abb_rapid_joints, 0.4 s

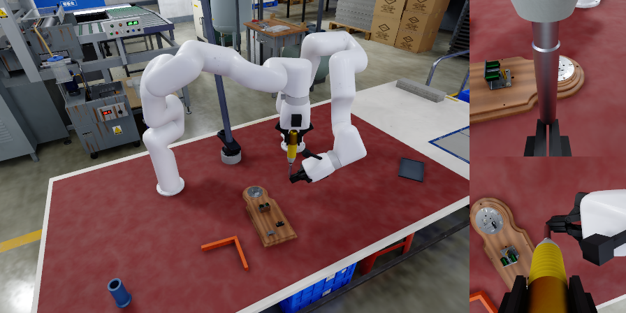R joints 28 12 32 94 -6 76 90, 354 111 290, -1 0 -100, 50 87 -1, 34. L joints -21 14 22 142 58 70 -153, 360 135 95, -30 -84 -45, -94 34 0, 2. Camera 1057 -404 858, -74 30 -60, 41 91 -6
T_ROB_R: MoveAbsJ [28.1,12.0,31.7,93.8,-6.1,76.3,90.4], vmax, fine, tool0;
T_ROB_R: g_MoveTo 33.6;
T_ROB_L: MoveAbsJ [-21.2,13.9,22.4,141.9,58.5,69.9,-152.9], vmax, fine, tool0;
T_ROB_L: g_MoveTo 1.7;

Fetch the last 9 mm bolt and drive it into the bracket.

T_ROB_R: MoveAbsJ [28.0,12.1,31.7,93.4,-6.1,76.7,90.4], vmax, fine, tool0;
T_ROB_R: g_MoveTo 20.7;
T_ROB_L: MoveAbsJ [-21.1,14.0,22.4,141.8,58.5,69.8,-152.9], vmax, fine, tool0;
T_ROB_L: g_MoveTo 16.7;
